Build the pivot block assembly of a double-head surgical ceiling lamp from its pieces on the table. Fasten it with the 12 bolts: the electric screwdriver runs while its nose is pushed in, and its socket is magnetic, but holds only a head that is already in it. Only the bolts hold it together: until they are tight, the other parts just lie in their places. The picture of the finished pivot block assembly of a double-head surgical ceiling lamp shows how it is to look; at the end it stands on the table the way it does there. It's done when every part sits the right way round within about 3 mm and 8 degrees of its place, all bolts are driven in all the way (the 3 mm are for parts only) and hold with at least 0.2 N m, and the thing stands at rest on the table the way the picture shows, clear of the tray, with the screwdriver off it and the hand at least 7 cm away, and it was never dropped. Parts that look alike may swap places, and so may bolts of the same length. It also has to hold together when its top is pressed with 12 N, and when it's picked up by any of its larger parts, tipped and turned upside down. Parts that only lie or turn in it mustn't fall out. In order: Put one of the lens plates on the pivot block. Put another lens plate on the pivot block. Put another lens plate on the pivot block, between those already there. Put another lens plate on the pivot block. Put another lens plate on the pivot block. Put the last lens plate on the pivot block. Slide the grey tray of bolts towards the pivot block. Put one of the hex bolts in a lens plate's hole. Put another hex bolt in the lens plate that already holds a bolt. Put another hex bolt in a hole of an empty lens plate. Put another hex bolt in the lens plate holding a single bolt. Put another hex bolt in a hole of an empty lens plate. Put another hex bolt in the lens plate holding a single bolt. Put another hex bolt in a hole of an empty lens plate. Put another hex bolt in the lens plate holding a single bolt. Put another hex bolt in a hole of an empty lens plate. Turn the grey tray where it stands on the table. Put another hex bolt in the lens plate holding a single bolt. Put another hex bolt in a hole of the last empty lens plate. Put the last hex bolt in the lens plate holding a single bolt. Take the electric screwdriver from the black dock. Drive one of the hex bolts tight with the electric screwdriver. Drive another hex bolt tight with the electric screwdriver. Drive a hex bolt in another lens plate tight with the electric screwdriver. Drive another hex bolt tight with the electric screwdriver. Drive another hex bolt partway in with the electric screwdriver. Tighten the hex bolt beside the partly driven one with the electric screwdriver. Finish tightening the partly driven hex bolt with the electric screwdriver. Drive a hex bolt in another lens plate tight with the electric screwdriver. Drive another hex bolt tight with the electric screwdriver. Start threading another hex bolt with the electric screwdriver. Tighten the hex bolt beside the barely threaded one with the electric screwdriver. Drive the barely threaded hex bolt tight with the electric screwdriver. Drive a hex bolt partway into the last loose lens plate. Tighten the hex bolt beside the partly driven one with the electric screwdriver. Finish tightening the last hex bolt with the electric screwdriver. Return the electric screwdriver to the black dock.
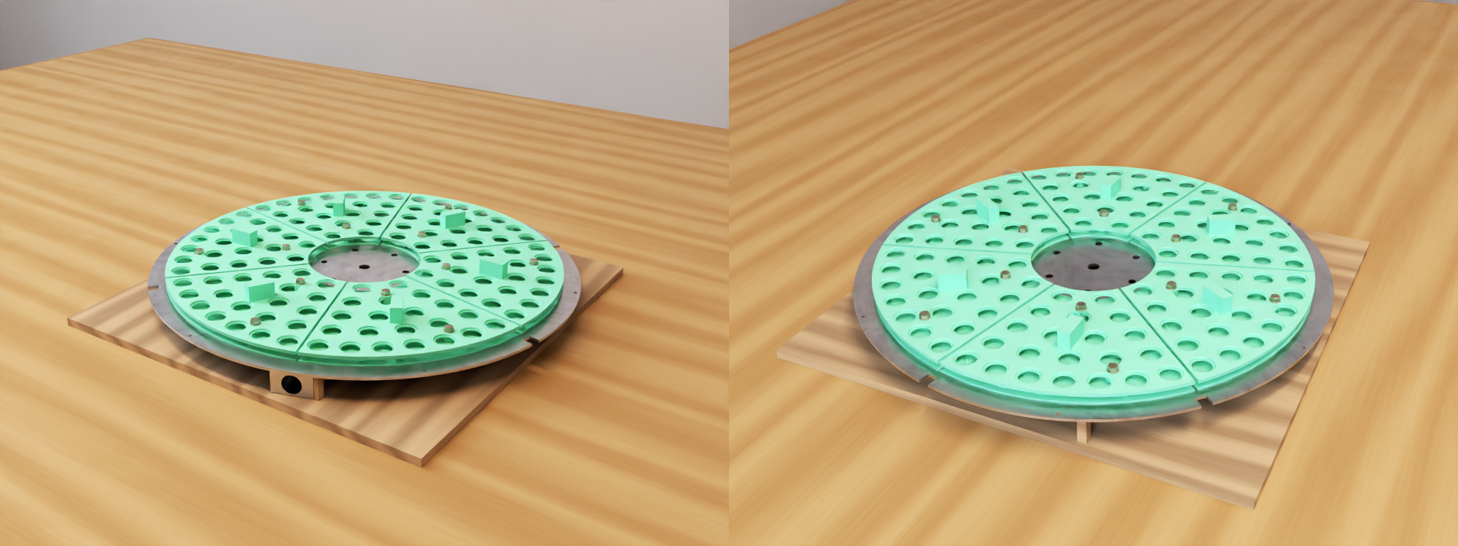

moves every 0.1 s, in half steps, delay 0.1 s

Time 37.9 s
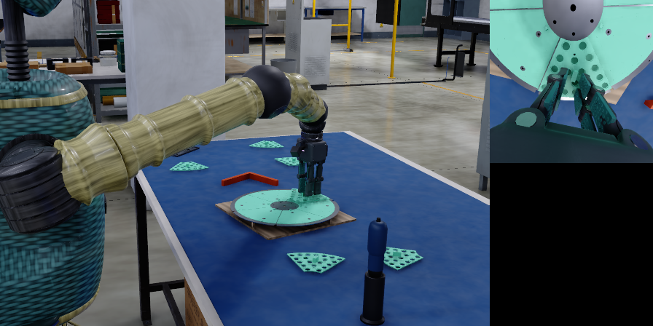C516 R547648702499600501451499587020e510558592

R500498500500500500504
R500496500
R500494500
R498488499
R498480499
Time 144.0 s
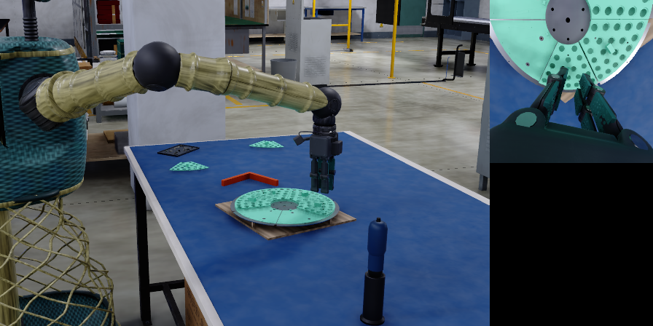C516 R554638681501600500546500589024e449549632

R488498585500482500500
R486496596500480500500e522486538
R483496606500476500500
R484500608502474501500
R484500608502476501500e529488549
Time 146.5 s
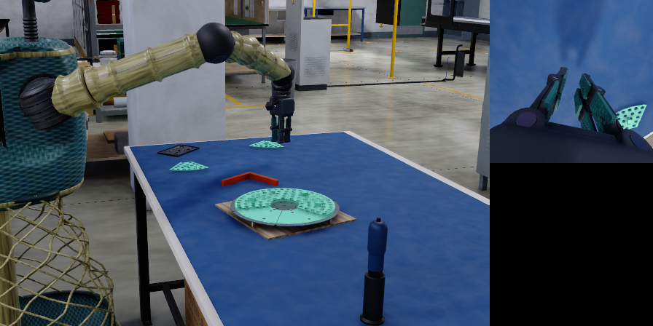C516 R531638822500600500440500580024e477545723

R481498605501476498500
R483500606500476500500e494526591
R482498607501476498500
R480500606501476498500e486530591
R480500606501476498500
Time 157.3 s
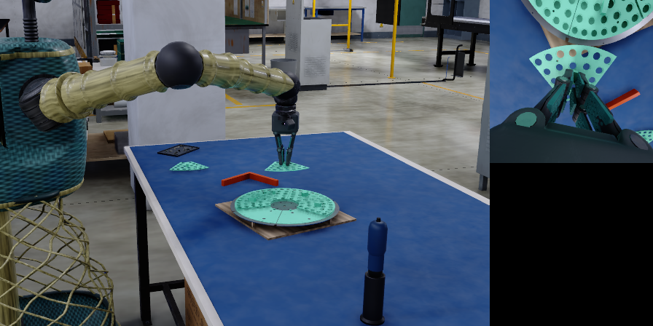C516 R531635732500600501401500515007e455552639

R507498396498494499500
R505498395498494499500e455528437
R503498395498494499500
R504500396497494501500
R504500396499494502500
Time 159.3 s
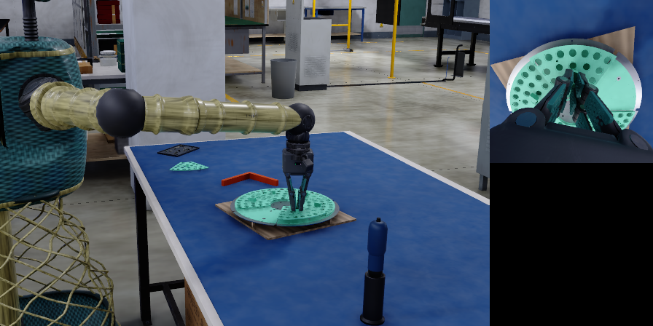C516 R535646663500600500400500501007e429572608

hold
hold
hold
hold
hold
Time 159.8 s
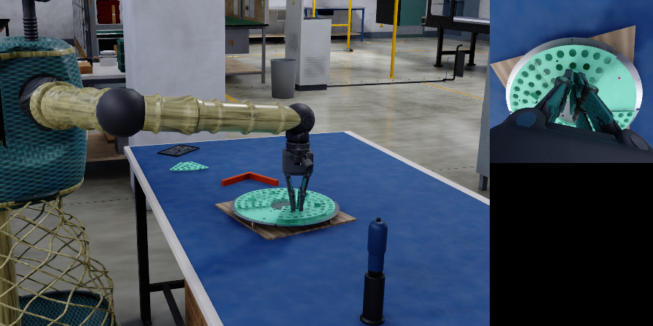C516 R535646664500600500400500501007e429572608

hold
hold
hold
hold
hold
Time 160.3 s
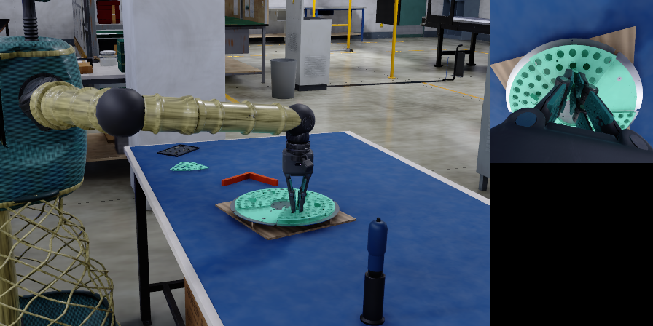C516 R535646663500600500400500501007e429572608

hold
hold
hold
hold
hold
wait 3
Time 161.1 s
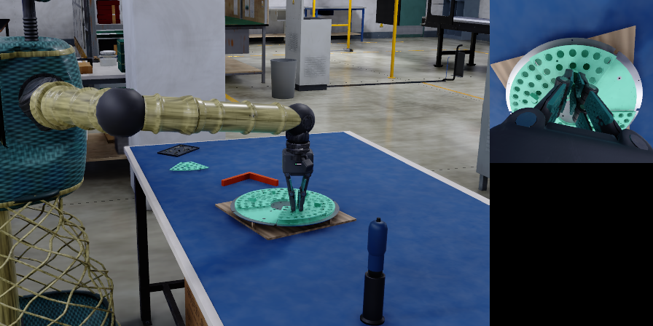C516 R535646664500600500400500501007e429572608

hold
hold
hold
hold
hold
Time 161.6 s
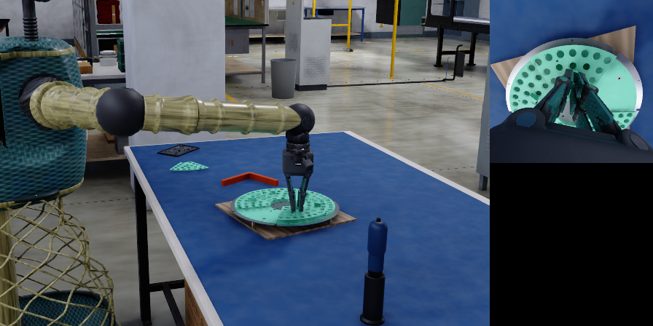C516 R535646663500600500400500501007e429572608

hold
hold
hold
hold
hold
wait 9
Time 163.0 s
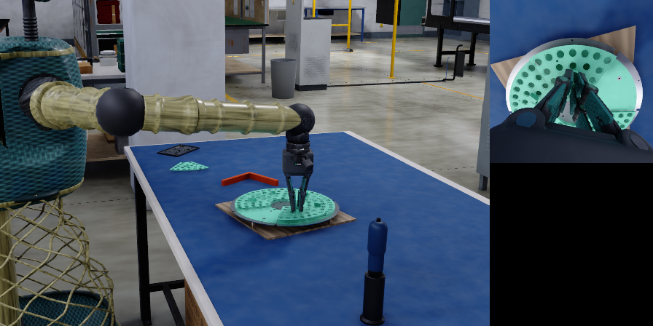C516 R535646663500600500400500501007e429572608

hold
hold
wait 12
R498500503502498501500
R498502503
R499502502501500503500
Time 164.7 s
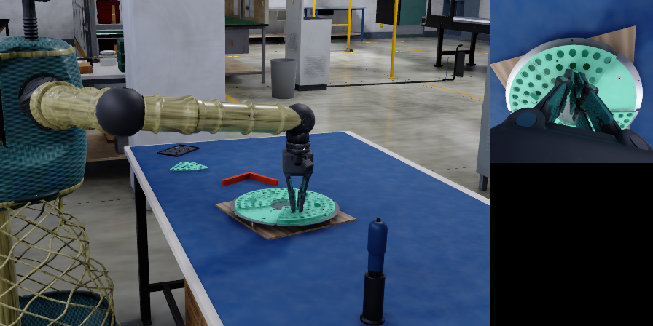C516 R535646664500600500400500501007e429572608

R499504502
R498504503
R499504502
R499502502
hold
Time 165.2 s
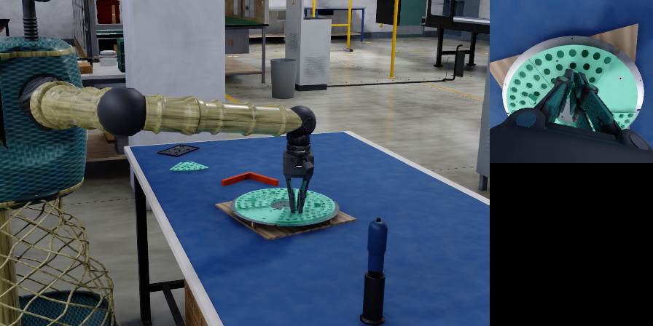C516 R535648664499600501400499501007e430572608

hold
hold
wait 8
R499498502500500500515
R499498502500500500513
hold
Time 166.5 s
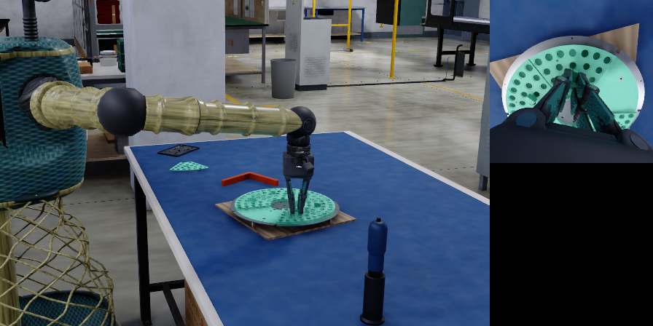C516 R535648664499600501400499501020e430572608

hold
R498498499500500500504
R498496499
R499492502
R499486502
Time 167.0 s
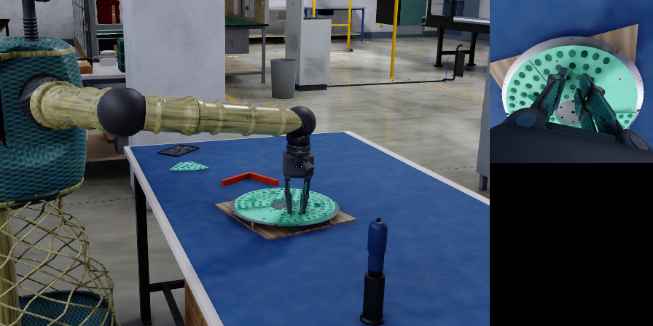C516 R535647664499600501400499501024e430572608

R499478502
R499472502
R499468502
R499470502
R499476502
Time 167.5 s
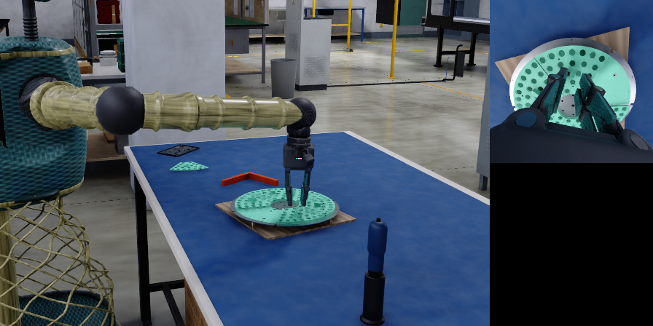C516 R535641664499600501400499501024e429570608

R499484502
R501490503
hold
R499498502
hold
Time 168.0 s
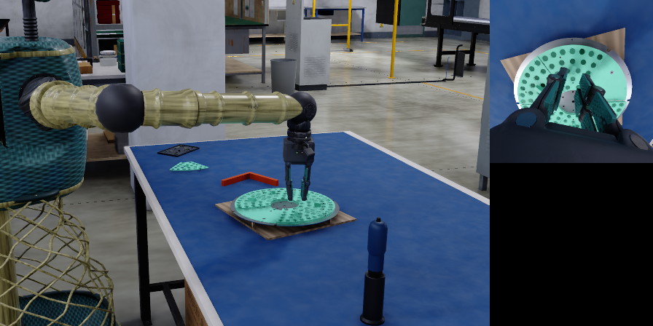C516 R535638664499600501400499501024e429570608

hold
hold
hold
hold
hold
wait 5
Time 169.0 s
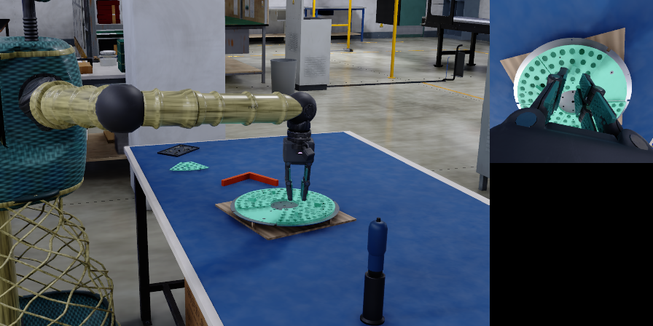C516 R535638664499600501400499501024e429570608

hold
hold
hold
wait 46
R500496500
R498496503
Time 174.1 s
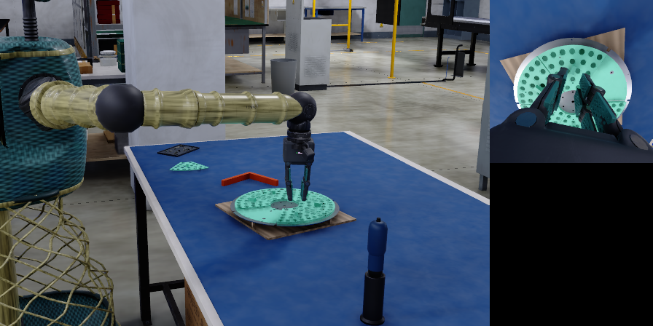C516 R535638664498600501400498501024e429570608

R492496509
R486496520
R479496532
R471496546
R464496558
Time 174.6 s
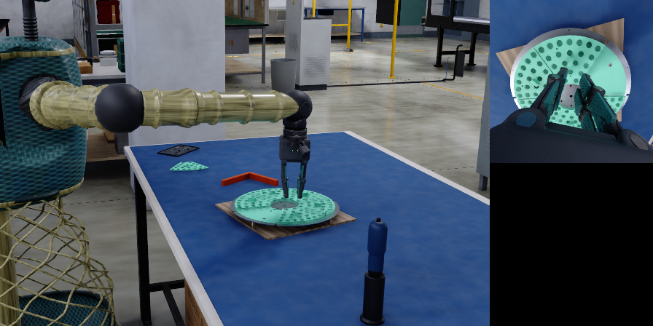C516 R531638670499600501400499501024e429569608

R457494570e502502501
R450496579500502500500
R446498586
R445498588
R445500588500502500500
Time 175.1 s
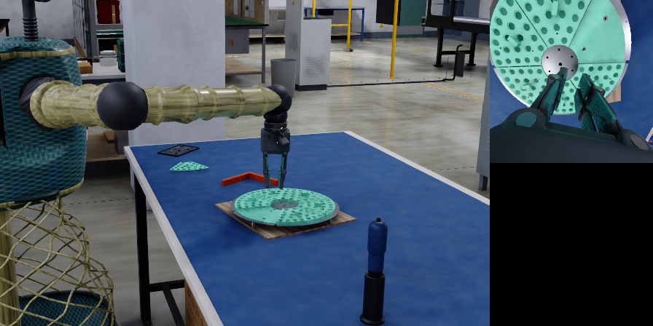C516 R517637691499600500400499502024e431568609

R447502585
R447502585502502501500e522484522
R445500588
R445498588
R445496588e532474532
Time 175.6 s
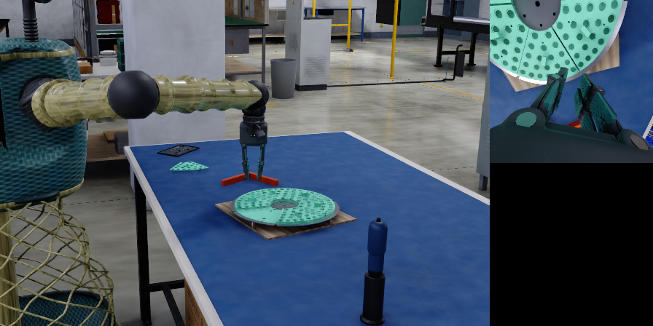C516 R503638715500600500400500503024e437561616

R445498588502502501500
R445500588
R445500588502502501500e537470547
R445498588
R445498588e540470558
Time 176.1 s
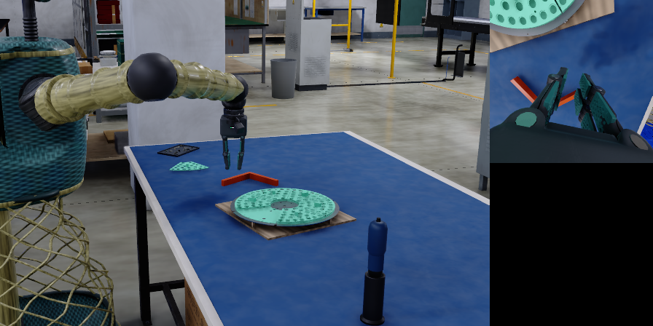C516 R488637738499600500400499505024e447553628

R444500590500502500500
R444500590e543470569
R445500588
R445500588502502501500
R445500588e538472582
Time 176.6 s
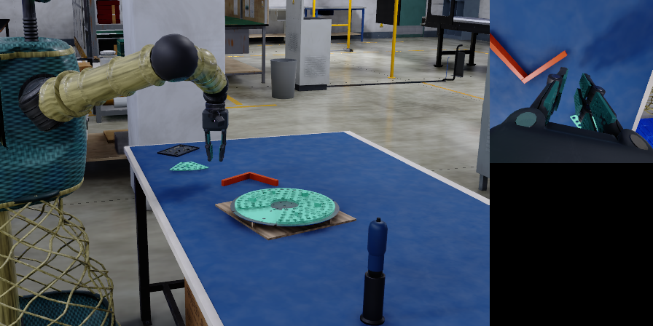C516 R473638761500600500400500506024e458544648

R446500589
R446500589e536476590
R445498588502502501500
R444500590e529478598
R447504585
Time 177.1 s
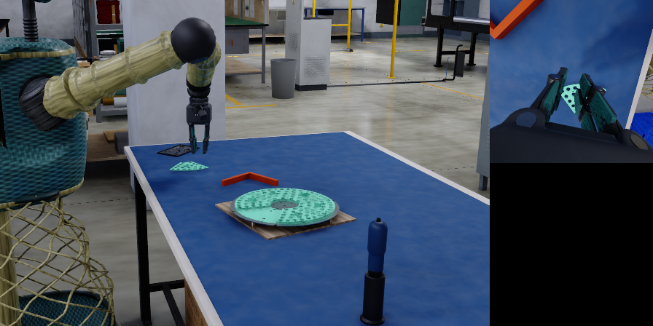C516 R458638785500600500400500508024e467536674

R453506577e522488589
R461510563503502499500
R468518551
R476522537e513508549
R485522526500500500500
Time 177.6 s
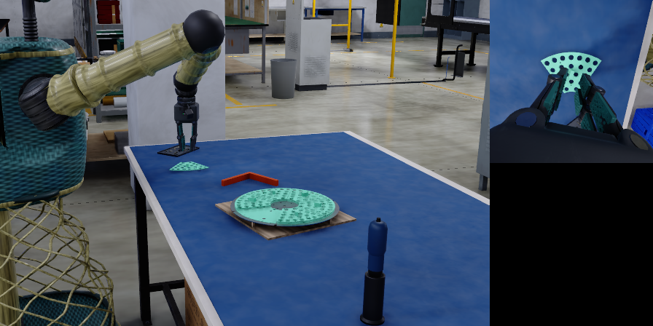C516 R448641801500600500400500508024e472534694

R492522514
R497524505
R500520500
R500512500
R500506500
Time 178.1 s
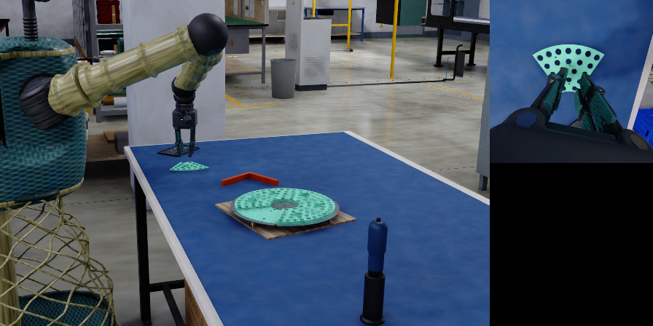C516 R447647802500600500400500508024e474536698

R500504500
hold
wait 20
R500502500
R502504501
R502506501e504512498
